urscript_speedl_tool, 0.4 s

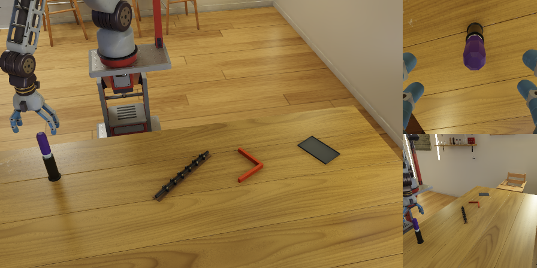R -564 871 1068, -4 100 1, 100 4 -2, 110, tips 18 -63 147, 18 63 147, -18 63 147, -18 -63 146. Base. Camera 1125, 0 64 76, 100 -1 0

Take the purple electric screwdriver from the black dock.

speedl(in_tool([0.001, 0.001, 0.012, -0.06, -0.03, 0.04]), a=5)
rq_move(32)
set_thumb([0.000, 0.000, 0.000])
set_index([0.000, 0.000, 0.000])
set_middle([0.000, 0.000, 0.000])
set_ring([0.000, 0.000, 0.000])
set_base([0.000, 0.000, 0.000])
